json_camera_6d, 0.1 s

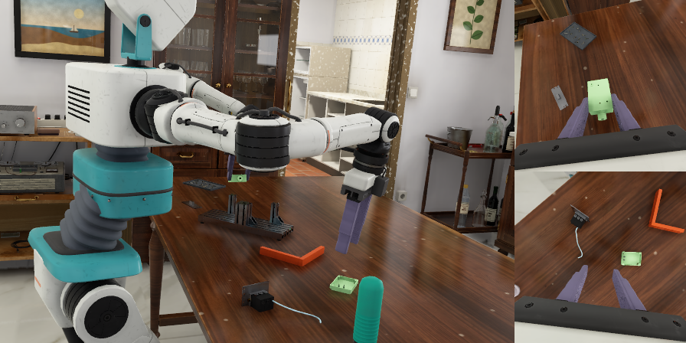R 192 149 1139, -19 93 31, 50 -19 85, 57. L -65 15 1844, -15 72 68, 97 0 23, 50. Base. Camera 1292, 7 -97 -21
{"right": {"position": [0.192, 0.149, 1.139], "rotation": [-0.848, -0.313, 0.428, 0.497, -0.187, 0.847], "gripper": 0.057}, "left": {"position": [-0.065, 0.015, 1.844], "rotation": [-0.166, -0.696, 0.699, 0.974, -0.004, 0.227], "gripper": 0.050}, "base": [0.000, 0.000, 0.000]}

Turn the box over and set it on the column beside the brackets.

{"right": {"position": [0.174, 0.127, 1.186], "rotation": [-0.781, -0.451, 0.432, 0.559, -0.197, 0.806], "gripper": 0.061}, "left": {"position": [-0.052, 0.012, 1.795], "rotation": [-0.253, -0.510, 0.822, 0.962, -0.038, 0.272], "gripper": 0.040}, "base": [0.000, 0.000, 0.000]}
